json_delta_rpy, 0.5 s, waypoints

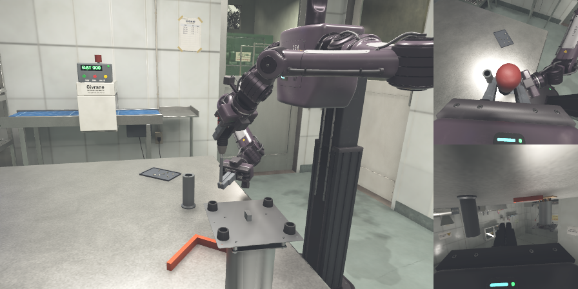R 423 146 82, 72 66 -21, -68 73 0, 2. L 431 151 247, 23 -63 -74, -94 -34 -1, 34. Base. Camera 687 989 447, -27 -93 -25, -96 27 3

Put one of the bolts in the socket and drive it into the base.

{"right": {"position": {"x": 2.8, "y": -2.6, "z": 1.4}, "rotation": {"roll": 0.5, "pitch": -0.2, "yaw": 14.7}, "grip": 0.00}, "left": {"position": {"x": -0.3, "y": -0.2, "z": 0.2}, "rotation": {"roll": 0.0, "pitch": 0.3, "yaw": -0.1}, "grip": 0.00}, "base": {"forward": -0.1, "left": -0.1, "turn_left": 0.0}}
